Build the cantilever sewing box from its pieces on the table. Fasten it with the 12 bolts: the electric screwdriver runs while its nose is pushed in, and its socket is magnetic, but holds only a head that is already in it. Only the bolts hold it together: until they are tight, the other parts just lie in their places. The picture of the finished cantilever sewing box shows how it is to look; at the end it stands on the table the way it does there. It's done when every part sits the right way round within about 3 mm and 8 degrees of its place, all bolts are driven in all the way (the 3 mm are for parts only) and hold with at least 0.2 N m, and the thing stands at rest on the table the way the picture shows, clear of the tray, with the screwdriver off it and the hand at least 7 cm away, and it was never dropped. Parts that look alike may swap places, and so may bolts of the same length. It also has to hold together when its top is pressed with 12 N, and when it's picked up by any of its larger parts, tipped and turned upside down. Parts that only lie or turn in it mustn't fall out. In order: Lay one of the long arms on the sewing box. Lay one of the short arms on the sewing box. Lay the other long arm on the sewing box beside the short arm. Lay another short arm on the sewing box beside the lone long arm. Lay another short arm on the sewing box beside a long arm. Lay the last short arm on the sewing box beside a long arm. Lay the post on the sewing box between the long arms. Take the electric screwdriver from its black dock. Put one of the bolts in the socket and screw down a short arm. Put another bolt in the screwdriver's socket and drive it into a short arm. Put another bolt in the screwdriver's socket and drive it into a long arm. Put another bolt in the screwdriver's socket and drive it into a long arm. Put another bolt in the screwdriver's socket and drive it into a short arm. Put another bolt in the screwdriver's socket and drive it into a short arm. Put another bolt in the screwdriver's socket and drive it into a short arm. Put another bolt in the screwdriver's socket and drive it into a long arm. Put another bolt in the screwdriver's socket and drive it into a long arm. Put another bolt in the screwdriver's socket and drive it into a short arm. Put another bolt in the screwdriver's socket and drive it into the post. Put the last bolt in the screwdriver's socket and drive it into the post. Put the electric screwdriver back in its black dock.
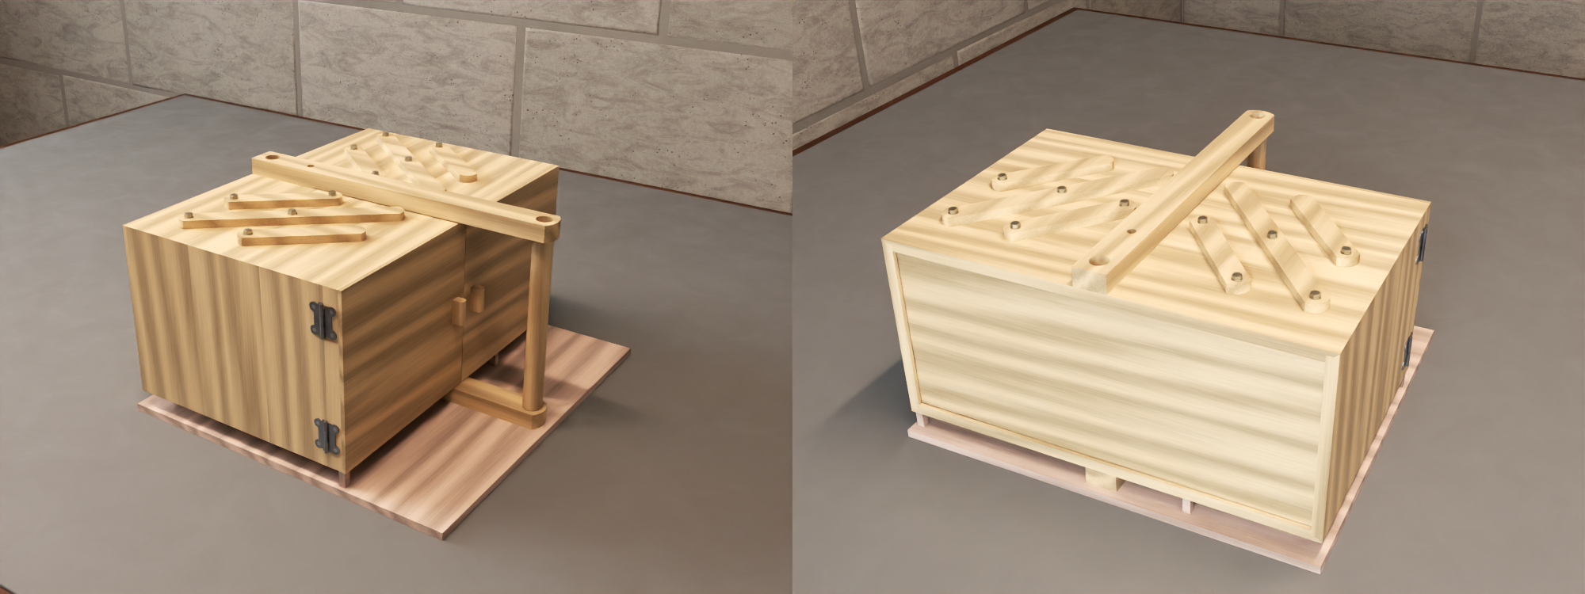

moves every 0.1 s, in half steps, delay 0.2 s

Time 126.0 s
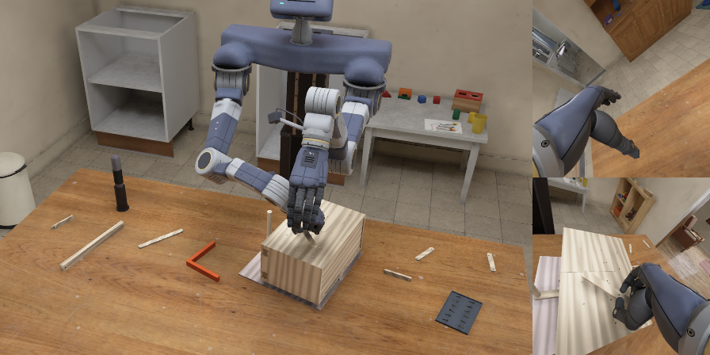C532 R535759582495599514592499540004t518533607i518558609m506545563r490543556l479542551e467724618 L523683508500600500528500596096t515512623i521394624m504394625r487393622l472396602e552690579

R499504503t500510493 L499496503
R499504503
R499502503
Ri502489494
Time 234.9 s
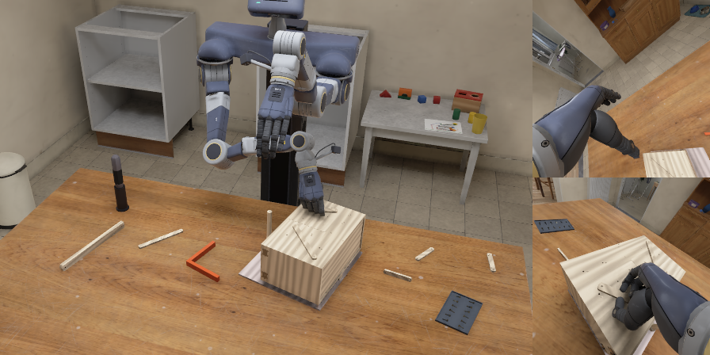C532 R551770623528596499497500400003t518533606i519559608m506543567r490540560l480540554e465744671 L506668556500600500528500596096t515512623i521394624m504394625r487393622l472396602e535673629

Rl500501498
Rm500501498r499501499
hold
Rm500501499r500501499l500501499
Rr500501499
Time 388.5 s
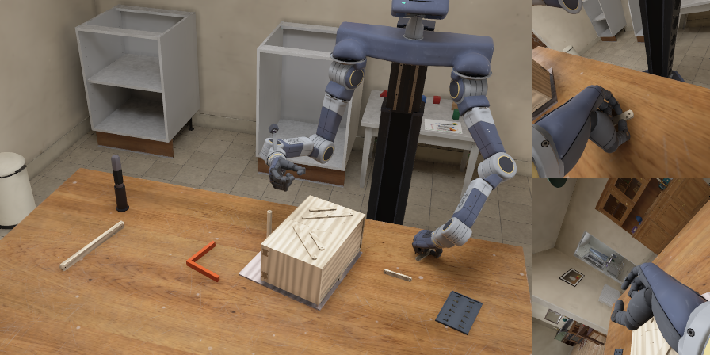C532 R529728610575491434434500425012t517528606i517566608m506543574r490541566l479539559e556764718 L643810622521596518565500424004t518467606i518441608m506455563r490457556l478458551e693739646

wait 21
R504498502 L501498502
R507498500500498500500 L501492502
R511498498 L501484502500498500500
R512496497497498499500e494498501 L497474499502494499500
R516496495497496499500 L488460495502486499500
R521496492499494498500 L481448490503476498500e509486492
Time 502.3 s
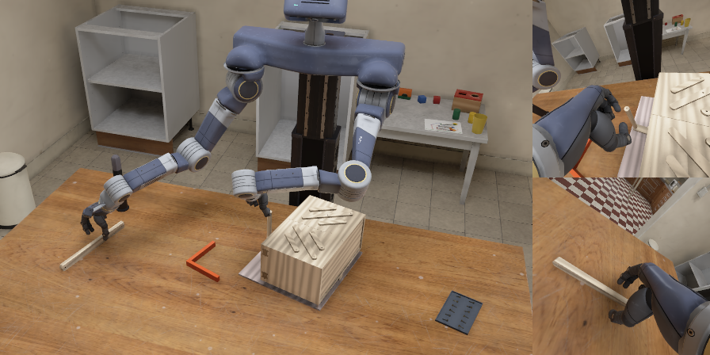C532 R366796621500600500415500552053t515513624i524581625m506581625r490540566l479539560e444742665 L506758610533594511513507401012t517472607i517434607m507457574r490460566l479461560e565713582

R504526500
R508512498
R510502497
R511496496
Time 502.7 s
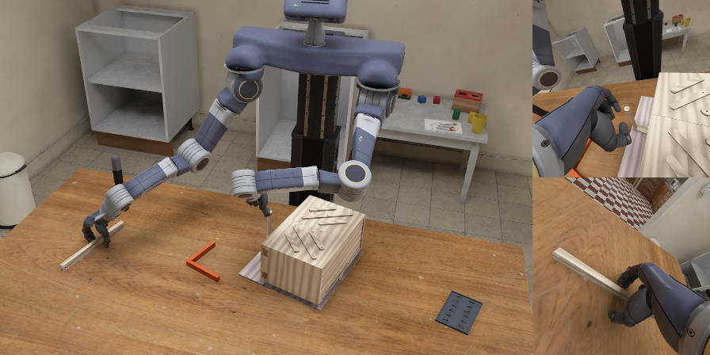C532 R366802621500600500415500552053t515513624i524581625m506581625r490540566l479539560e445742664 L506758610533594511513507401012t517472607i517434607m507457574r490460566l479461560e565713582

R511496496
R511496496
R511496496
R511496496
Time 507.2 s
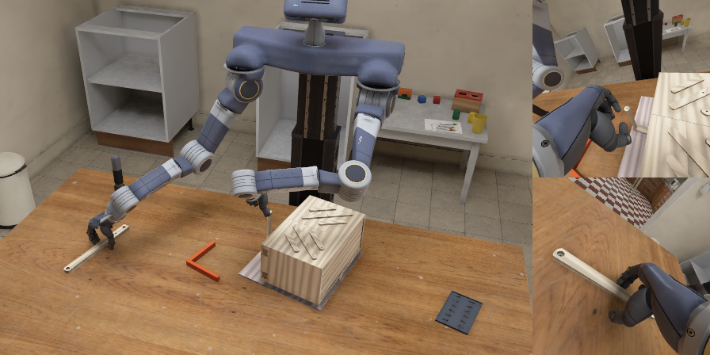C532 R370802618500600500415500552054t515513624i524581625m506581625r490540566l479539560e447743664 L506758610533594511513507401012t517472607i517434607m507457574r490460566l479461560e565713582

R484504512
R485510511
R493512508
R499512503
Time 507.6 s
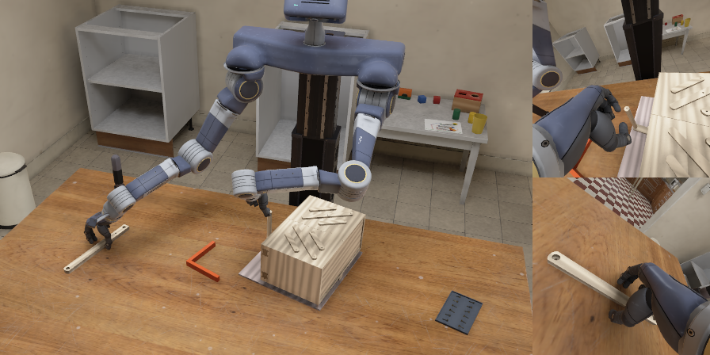C532 R367803620500600500415500552054t515513624i524581625m506581625r490540566l479539560e446743664 L506758610533594511513507401012t517472607i517434607m507457574r490460566l479461560e565713582

R501508502
R501504502
hold
hold
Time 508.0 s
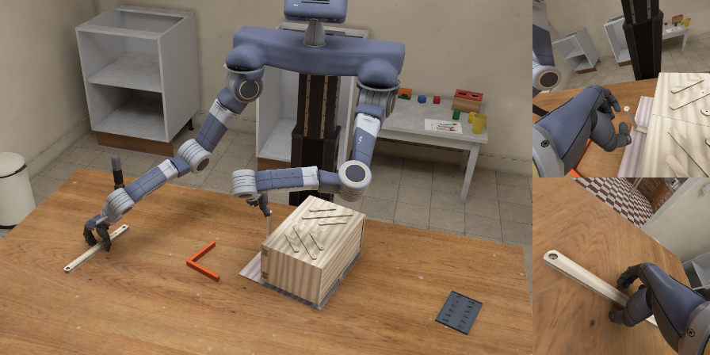C532 R366805621500600500415500552054t515513624i524581625m506581625r490540566l479539560e445742663 L506758610533594511513507401012t517472607i517434607m507457574r490460566l479461560e565713582

hold
hold
Rt501500500
Ri499500500
hold
Rm500501501
hold
hold
Ri501500500m501501501
Rt501501500
hold
hold
Rm500502501
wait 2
R503500501
R503496501t500502500i500499500m500500501
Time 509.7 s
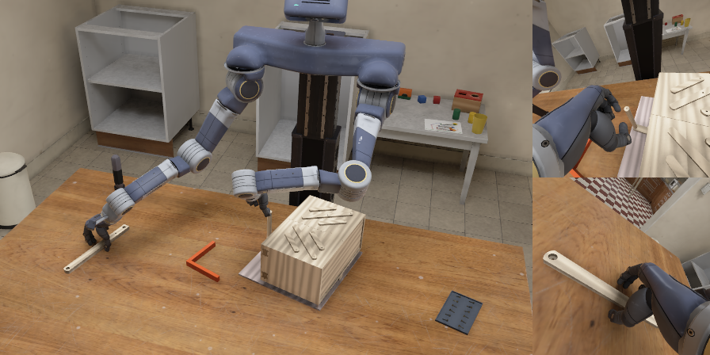C532 R366805621500600500415499552053t516513624i524581625m506580625r490540566l479539560e445742663 L506758610533594511513507401012t517472607i517434607m507457574r490460566l479461560e565713582

Rt499509500i500491500m500491500
R504496502t499512500i500488500m500487499
Rt500511500i500488500m500486499
Rt500510500i500488500m500487500
Rt500510500i500495500m500495500
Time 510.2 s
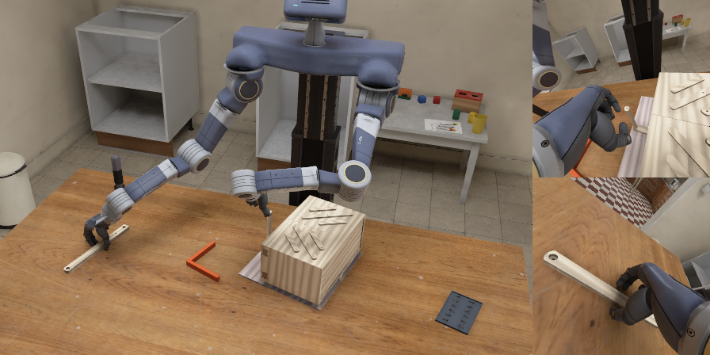C532 R366805621500600500415500552034t515522624i524571625m506571625r490540566l479539560e445742663 L506758610533594511513507401012t517472607i517434607m507457574r490460566l479461560e565713582

Rt500503500i500494500m500495500
Rt500503498i499498499m500497498
Rt501511496i499494498m500492497r500500498l500500498
Rt502520494i498491497m499490496r500500497
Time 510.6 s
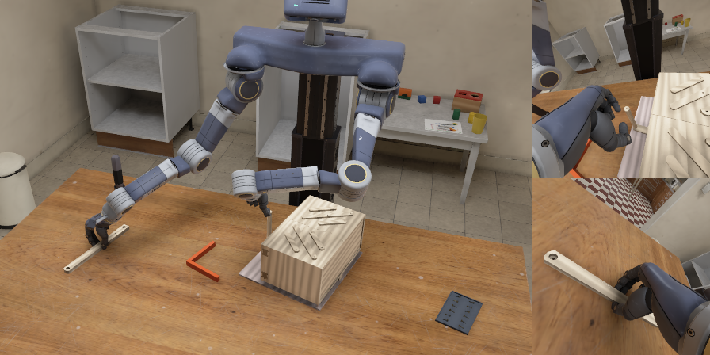C532 R366805621500600500415500552021t515528625i524563626m506563626r490540566l479539560e445742664 L506758610533594511513507401012t517472607i517434607m507457574r490460566l479461560e565713582

Rt502520494m499490496l501500497
Rt502521494i499490497m499490496r500500497
Rm500489496r500500497l501500497
hold
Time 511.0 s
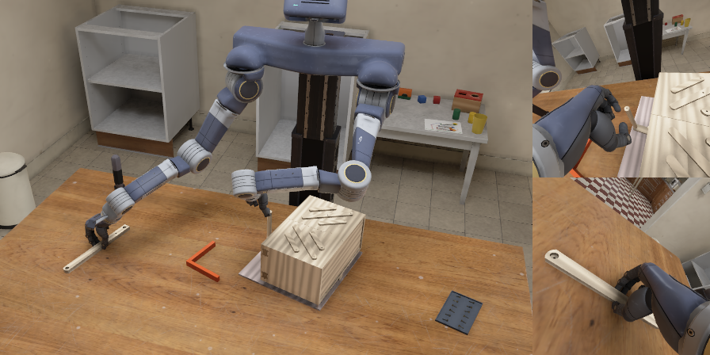C532 R366805621500600500415500552018t515529624i523562625m506562625r490540563l479539557e445742664 L506758610533594511513507401012t517472607i517434607m507457574r490460566l479461560e565713582

Ri498490497r500500497l500500498
Rm499489495l500500498
Rr500501497l500500498
Rt502520493l500501498
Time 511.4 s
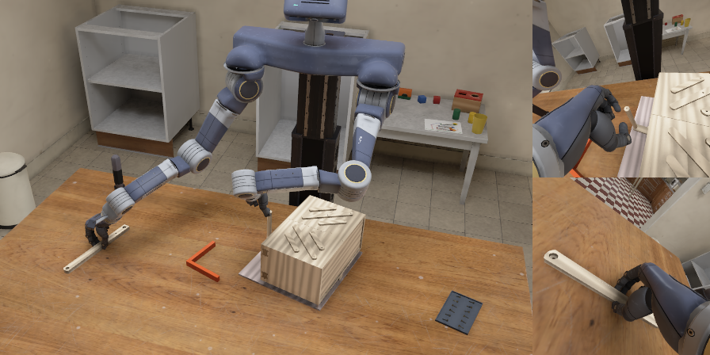C532 R366805621500600500415500552018t515529624i524562625m507562626r490540560l479539554e445742664 L506758610533594511513507401012t517472607i517434607m507457574r490460566l479461560e565713582

Rr500501498
Rr500501499l500501499
Rr500501499l500501499
Rr500501499
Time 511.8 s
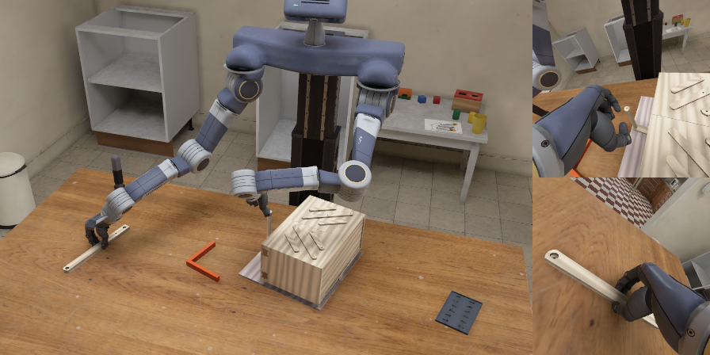C532 R366805621500600500415500552018t515529624i524562625m506562625r490541557l479540552e445742664 L506758610533594511513507401012t517472607i517434607m507457574r490460566l479461560e565713582

Rr500501499l500501499
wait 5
Rt501520494
hold
hold
hold
hold
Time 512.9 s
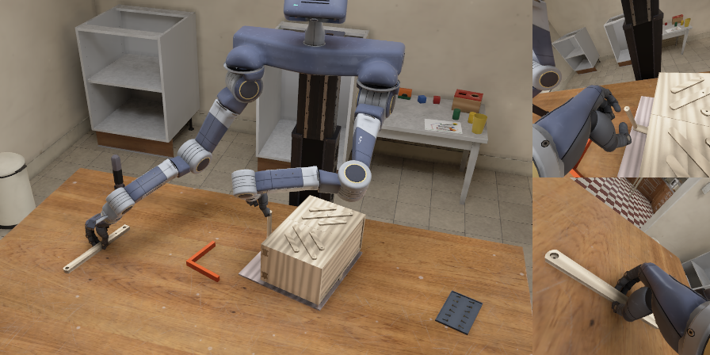C532 R366805621500600500415500552018t515529624i524562625m506562625r490542556l478542551e445742664 L506758610533594511513507401012t517472607i517434607m507457574r490460566l479461560e565713582

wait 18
R501496502 L501498502500498500500
R501488502 L501498502500496500500
R504480502500498500500 L501500502503494501500
R505468501500492500500 L502500499503490501500
R505454501500482500500 L502498499503486501500
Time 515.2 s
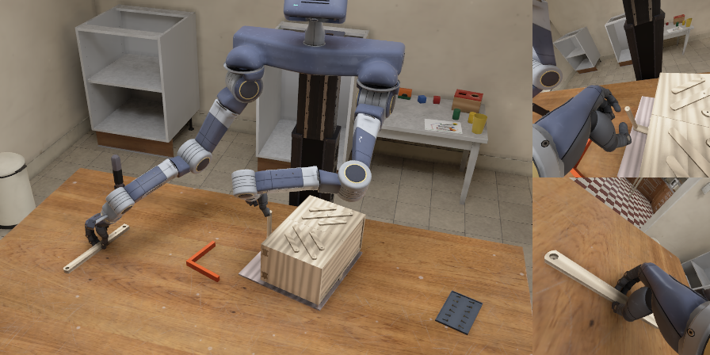C532 R366803621500600500415500552018t515529624i524562625m506562625r490542556l478542551e445742664 L506758610533594512515507401012t517472607i517434607m507457574r490460566l479461560e566713582

R510440501499472503500e509510532 L500498500504484500500
R514430501499462503500 L499498498504482500500
R520426498499452503500i499491497 L498498497507478500500
R522426494499444503500 L498496497507474500500
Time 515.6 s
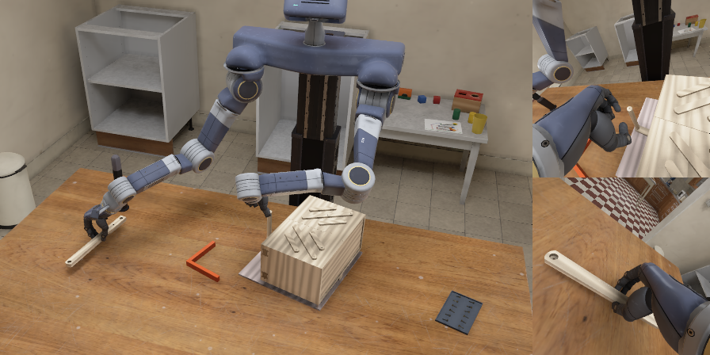C532 R367795621499600500408499540018t515529624i524562625m506562625r490542556l478542551e447744669 L505758609531593517524510404012t517472607i517434607m507457574r490460566l479461560e568714582

R528430493500440504500 L497496495509472499500
R536436491501440506500 L497496495509472499500
R542442489501442506500e519508528 L498496492509470499500
R547446489500442504500 L499494491510470501500
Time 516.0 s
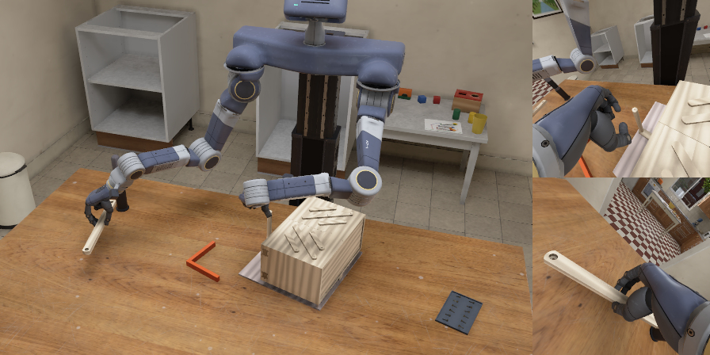C532 R373777619496600499400496494018t515529624i524562625m506562625r490542556l478542551e455749678 L504757608527592530545516412012t517472607i517434607m507457574r490460566l479461560e574719583

R553450488500440504500 L499494491512470500500e532512503
R558456485500440504500 L500494488511472498500
R562460483500442504500 L501492486512472500500
R568466481502440503500 L501492486512472500500
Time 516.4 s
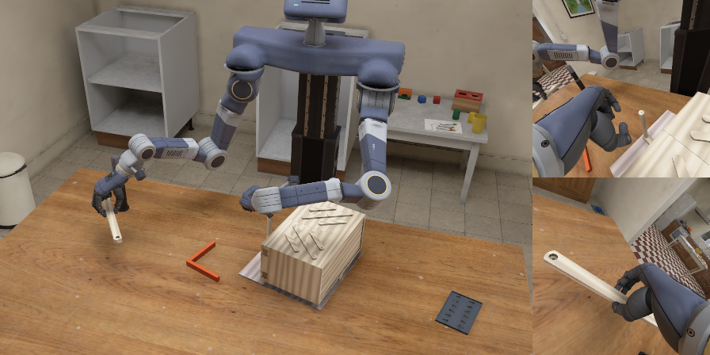C532 R384765616492600496413491451018t515529624i524562625m506562625r490542556l478542551e459750683 L503756606519588543564522426012t517472607i517434607m507457574r490460566l479461560e581722584

R573470478502440503500 L503492485513472499500
R579472477501442502500 L503490482513472499500
R585472476500442500500e490496510 L506490478513472499500
R587474475502440499500 L508490477513472499500
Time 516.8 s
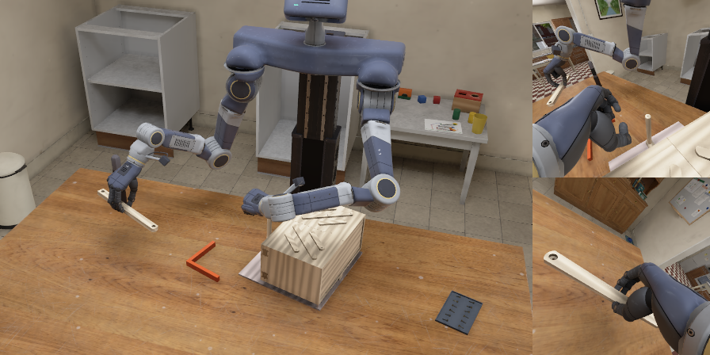C532 R399758611491599493444489418018t515529624i524562625m506562625r490542556l478542551e461751684 L502754603509584554578528444012t517472607i517434607m507457574r490460566l479461560e588726587

R588476477502440499500 L507488475513472499500
R593478476501442497500 L507488473516474500500e528508512
R594480475501444495500 L511488471516474500500
R594480478500446496500 L511488471516474500500
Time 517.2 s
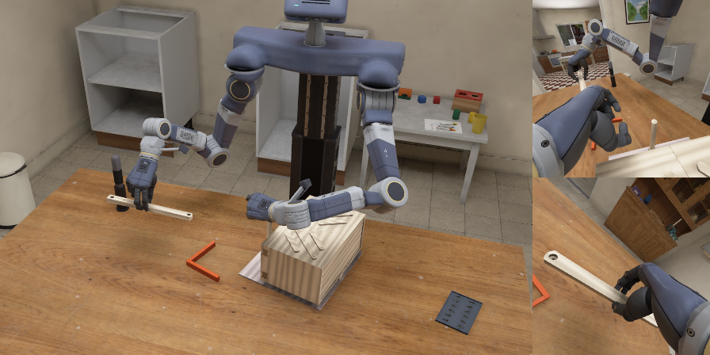C532 R416753606493599490481489402018t515529624i524562625m506562625r490542556l478542551e459750686 L502752598498578562587532463012t517472607i517434607m507457574r490460566l479461560e593729589

R593480481500448496500 L510488469516474500500
R591480482500448496500e468486489 L512488465516474500500
R590482484500446496500 L512486465516476500500
R592486488498446497500 L512484465516476500500
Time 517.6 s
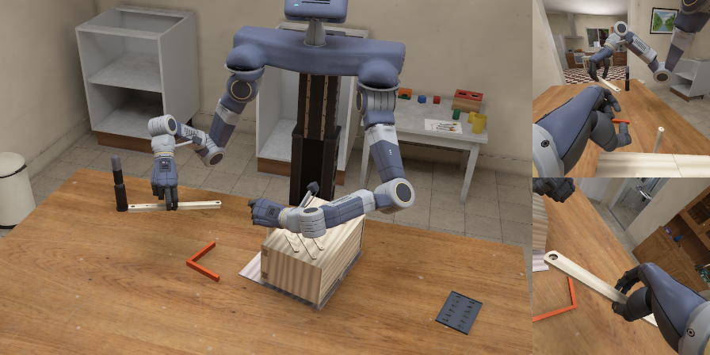C532 R439748600500599489527489404018t515529624i524562625m506562625r490542556l478542551e453747683 L504749590483568571593535489012t517472607i517434607m507457574r490460566l479461560e600732593

R594486491498446497500 L513484462516476500500
R594486494498446497500 L513486462519476501500
R593488497497446499500t502520493 L513486462519476501500
R595490500498446501500e472482463 L513484462517476502500
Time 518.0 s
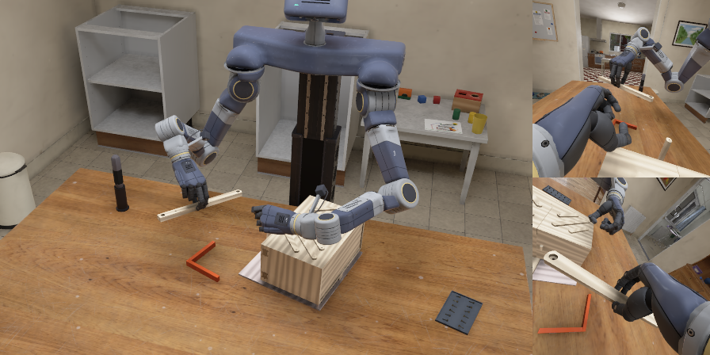C532 R457745598506599489560487421018t515529624i524562625m506562625r490542556l478542551e449745679 L506745583471560574593535508012t517472607i517434607m507457574r490460566l479461560e602734595

R595492505498444501500 L513484462518476503500
R595494508499442503500 L514484464518476503500e515504510
R593496509499442505500 L514486464518476503500
R589498511499442505500 L517486465518476503500
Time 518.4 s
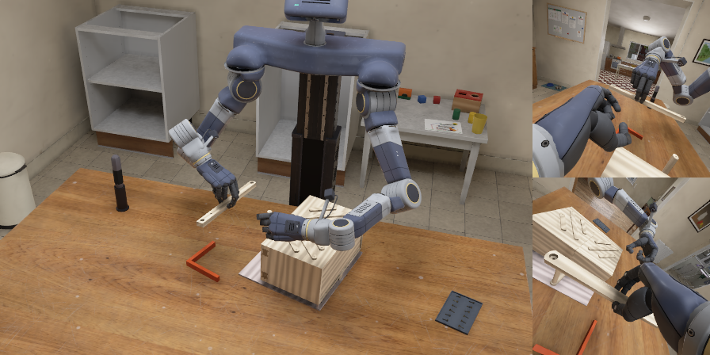C532 R478743598510599491587487453018t515529624i524562625m506562625r490542556l478542551e443742671 L508742574456548576589533531012t517472607i517434607m507457574r490460566l479461560e605736598

R587502514499442505500 L516486468518476503500
R585504515500442507500 L514486469518476503500
R582506515501442506500 L515486466518476503500
R581508513501442506500 L518486467519476505500
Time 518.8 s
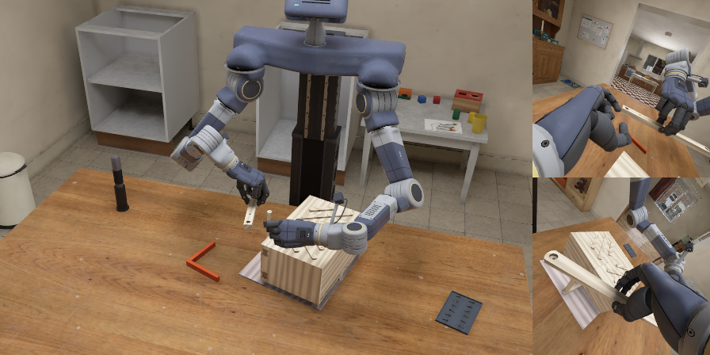C532 R501743601508600495600492503018t515529624i524562625m506562625r490542556l478542551e441735651 L510738565439535571580529553012t517472607i517434607m507457574r490460566l479461560e609738603

R580512514501442506500e529466414 L520488467519476505500
R579514512501442506500 L521488469517476506500
R577518509500444504500 L521488469518476508500
R574524508499444503500 L524488470518476508500e509508520
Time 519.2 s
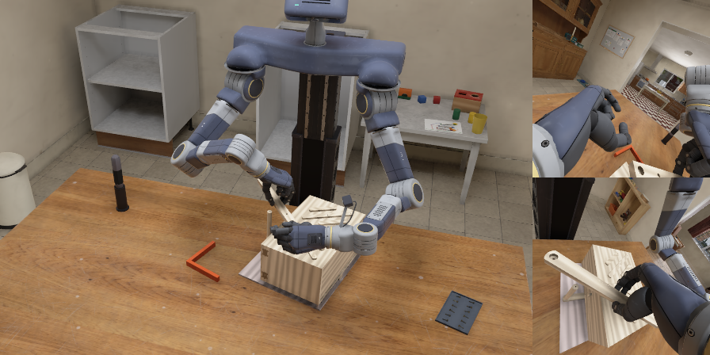C532 R518745603503600499589497546018t515529624i524562625m506562625r490542556l478542551e447727632 L514735556426523563567522571012t517472607i517434607m507457574r490460566l479461560e610741608

R566528506501450502500 L527490471518478508500
R553530504501460502500 L530490471518478508500
R536528502500470500500 L528490472518478508500
R520522502499480498500 L528490472516480507500
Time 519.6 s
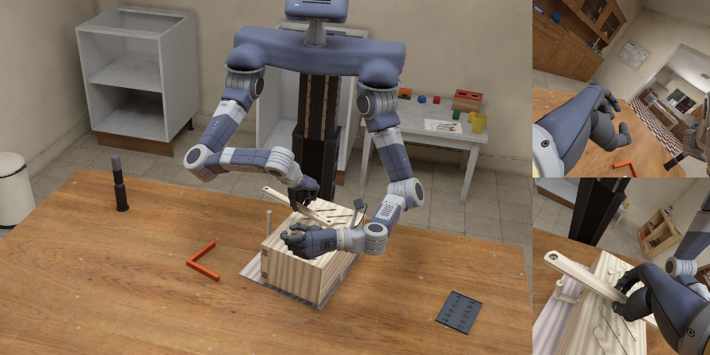C532 R533751604500600501563499578018t515529624i524562625m506562625r490542556l478542551e461723619 L519732549415509551552514584012t517472607i517434607m507457574r490460566l479461560e612743613

R508516502499490498500 L525492476514482508500
R501510502 L525492479513482506500
R499506503 L523494484510486506500
R499504503 L521494488508488507500
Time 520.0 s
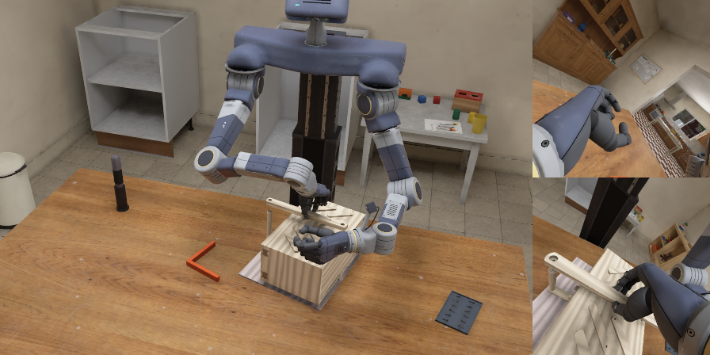C532 R538756604501600501552499585018t515529624i524562625m506562625r490542556l478542551e465723617 L526730542407499538538506592012t517472607i517434607m507457574r490460566l479461560e612746618

R498502501 L515496489507490505500
R498502501 L511498491506494503500
L509498495504496502500
R499500503 L506498499501496502500
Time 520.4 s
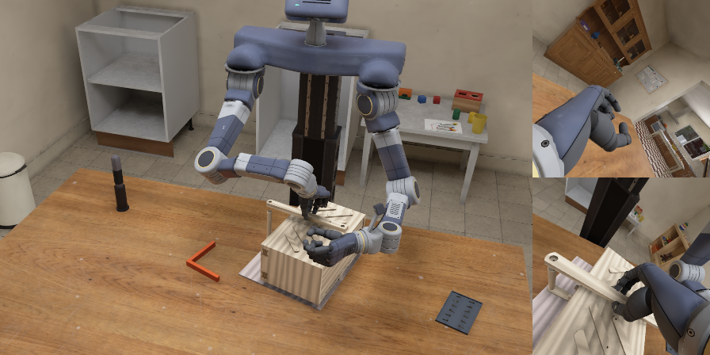C532 R538757604501600501552499585018t515529624i524562625m506562625r490542556l478542551e465723617 L530729538405493529529501596012t517472607i517434607m507457574r490460566l479461560e612747620

hold
hold
L499498503
hold
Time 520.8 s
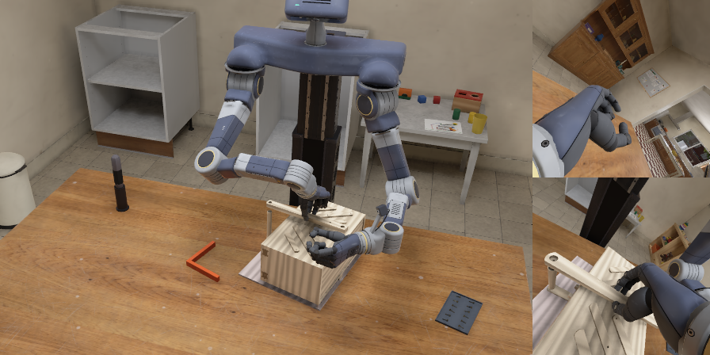C532 R538757604501600501553499585018t515529624i524562625m506562625r490542556l478542551e465723617 L531729537404491527527500596012t517472607i517434607m507457574r490460566l479461560e612747621

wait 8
Rt502520494
hold
hold
hold
hold
hold
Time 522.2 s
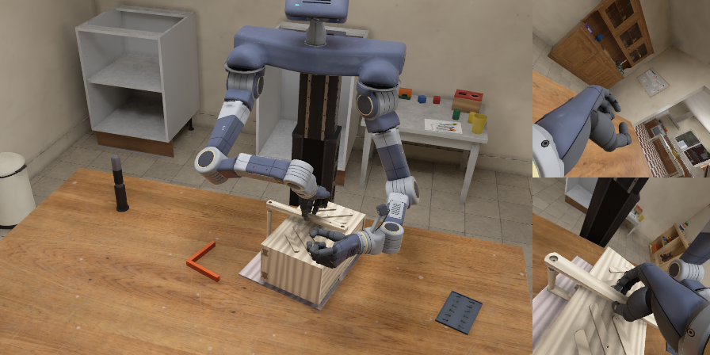C532 R538757604501600501553499585018t515529624i524562625m506562625r490542556l478542551e465723617 L531729537404491527527500596012t517472607i517434607m507457574r490460566l479461560e612747621

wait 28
R499500503499500503500
R499506503
R499510503502500503500
R499514503503498505500
R498516501502498508500
R498514501
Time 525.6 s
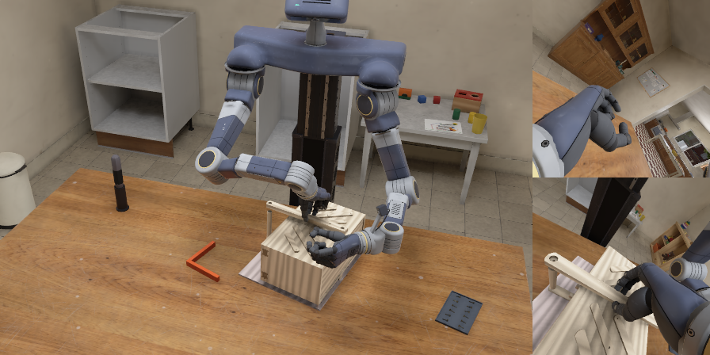C532 R538759604498600502552499585018t515529624i524562625m506562625r490542556l478542551e466723617 L531729537404491527527500596012t517472607i517434607m507457574r490460566l479461560e612747621

R499512503502500503500
R499508503
R499504503t503520493
R499502503e496496498
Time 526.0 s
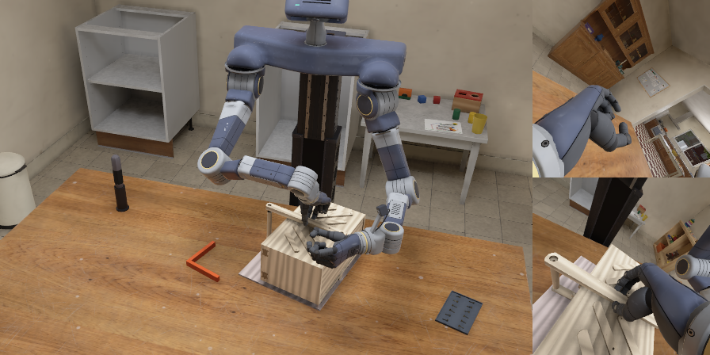C532 R538762604494600503552500586018t515529624i524562625m506562625r490542556l478542551e468723617 L531729537404491527527500596012t517472607i517434607m507457574r490460566l479461560e612747621

R499502503
R499502503i498490497
R499502503t502520494
R499502503499500498500
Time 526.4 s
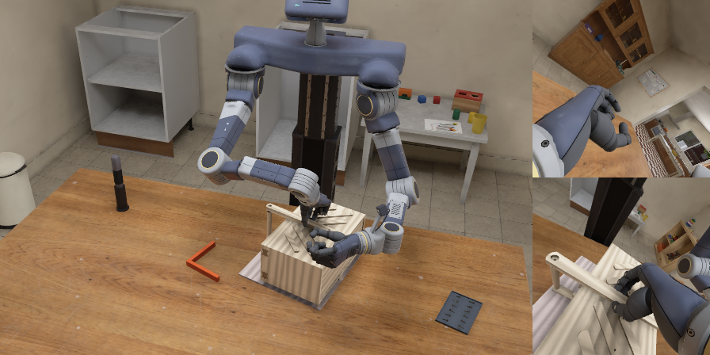C532 R538763604494600504552500586018t516529624i524562625m506562625r490542556l478542551e468723616 L531729537404491527527500596012t517472607i517434607m507457574r490460566l479461560e612747621

R498502504
R498502504499500498500
R499502503
R499502503499500498500t501520493
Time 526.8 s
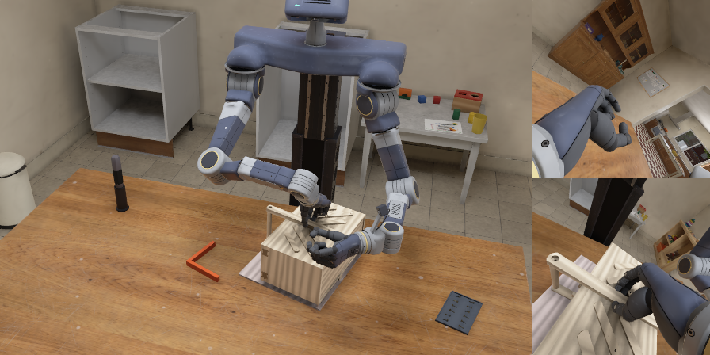C532 R538764604495600503552500586018t516529624i524562625m506561625r490542556l478542551e467724617 L531729537404491527527500596012t517472607i517434607m507457574r490460566l479461560e612747621

hold
R498502501497500499500
hold
hold
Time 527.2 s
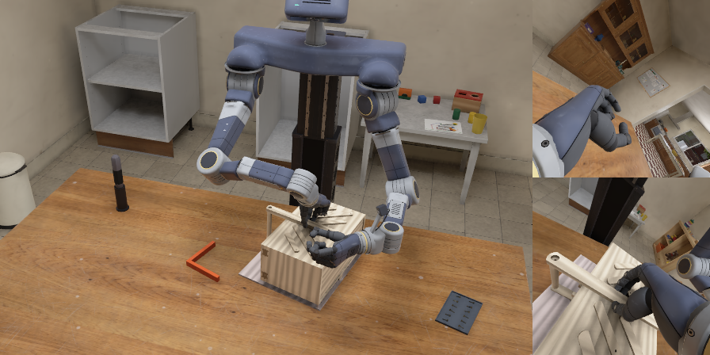C532 R538764604496600503552500585018t515529624i524562625m506561625r490542556l478542551e467724617 L531729537404491527527500596012t517472607i517434607m507457574r490460566l479461560e612747621

hold
hold
hold
hold
Rm499490496
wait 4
Rt501520494
hold
hold
hold
Rm500491496
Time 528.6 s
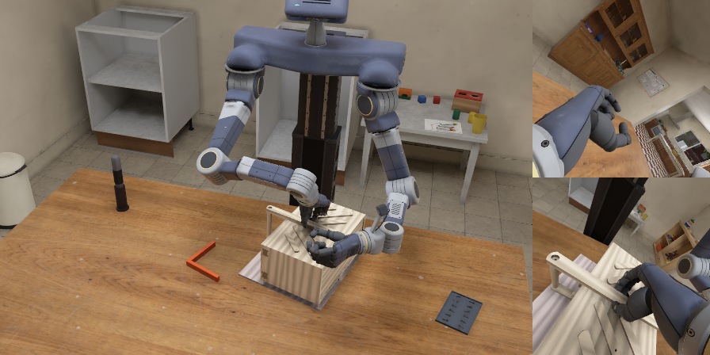C532 R538764604496600502552500585018t515529624i524562625m506561625r490542556l478542551e467724617 L531729537404491527527500596012t517472607i517434607m507457574r490460566l479461560e612747621

hold
Rt500520493
hold
hold
R499502503
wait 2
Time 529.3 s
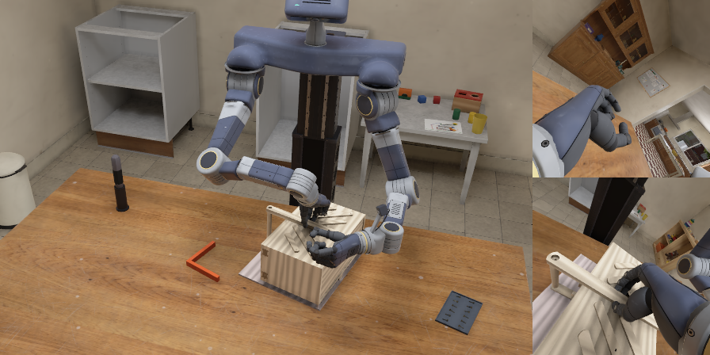C532 R538764604496600502552500585018t515529624i524562625m506561625r490542556l478542551e467724617 L531729537404491527527500596012t517472607i517434607m507457574r490460566l479461560e612747621

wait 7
Rt500520494
hold
hold
Rm500491497
hold
hold
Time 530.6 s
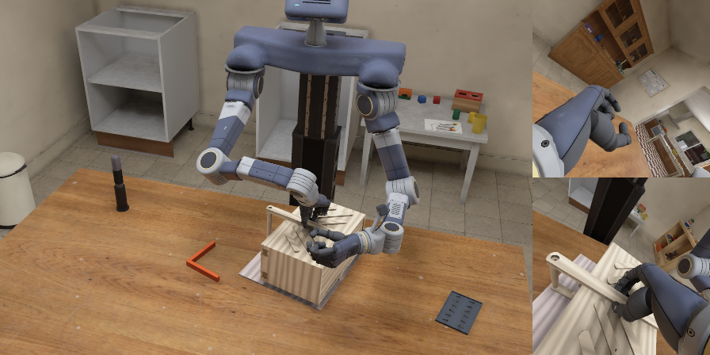C532 R538764604496600502552500585018t515529624i524562625m506561625r490542556l478542551e467724617 L531729537404491527527500596012t517472607i517434607m507457574r490460566l479461560e612747621

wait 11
R499498503
R499496503501498502500
R499494503502496503500
R501494502503496505500t502520494m499490496
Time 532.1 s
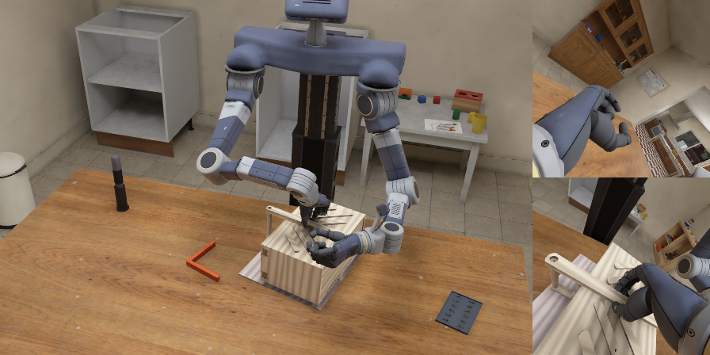C532 R538764604496600502552500586018t514529624i524561625m507562626r490542556l478542551e467724617 L531729537404491527527500596012t517472607i517434607m507457574r490460566l479461560e612747621

R501496502502496503500
hold
R499500503
R499502503
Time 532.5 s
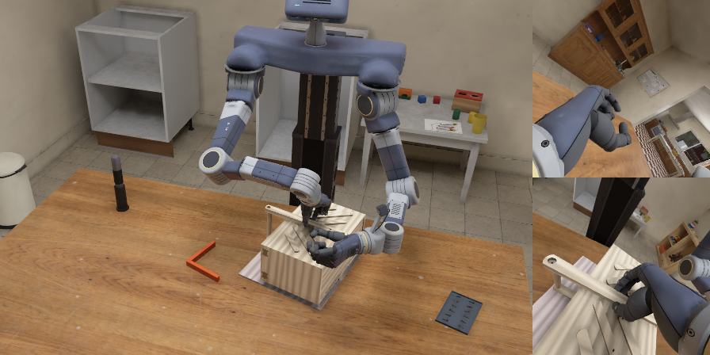C532 R538763604493600504549500587018t514529624i524561625m506562626r490542556l478542551e469722616 L531729537404491527527500596012t517472607i517434607m507457574r490460566l479461560e612747621

R499504503
hold
R498502504
R498502504499500498500
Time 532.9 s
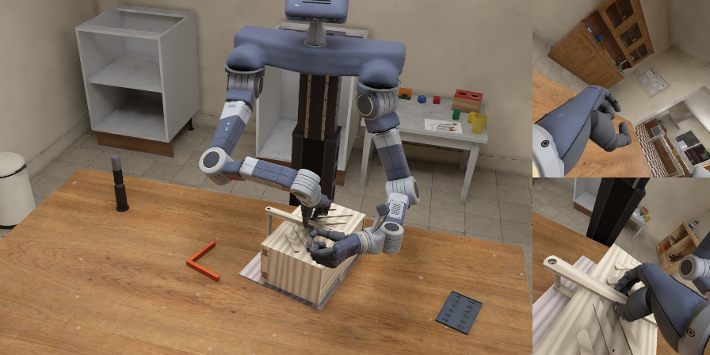C532 R538764604493600504549500587018t514529624i524561625m506562626r490542556l478542551e469723616 L531729537404491527527500596012t517472607i517434607m507457574r490460566l479461560e612747621

R498502504
R498504504499500498500
R498504501499500498500t503520494
R498504501
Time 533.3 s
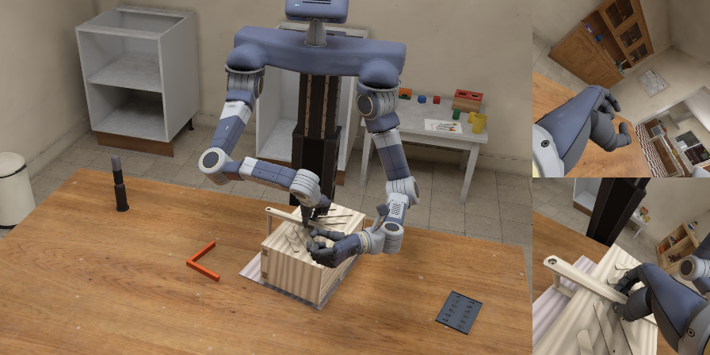C532 R538764604495600503549500587018t514529624i524561625m506561625r490542556l478542551e468723616 L531729537404491527527500596012t517472607i517434607m507457574r490460566l479461560e612747621

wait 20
Rt504521494
hold
hold
Rt503521493
hold
hold
hold
hold
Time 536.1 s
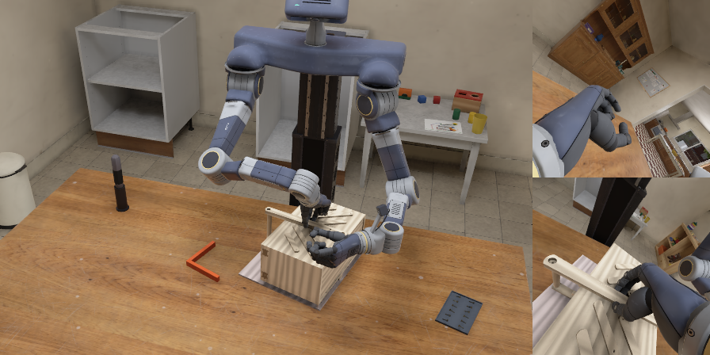C532 R538764604495600503549500587018t515529624i524561625m506561625r490542556l478542551e468723616 L531729537404491527527500596012t517472607i517434607m507457574r490460566l479461560e612747621

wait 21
R498498504
R499494503
R498490501
R498488501
hold
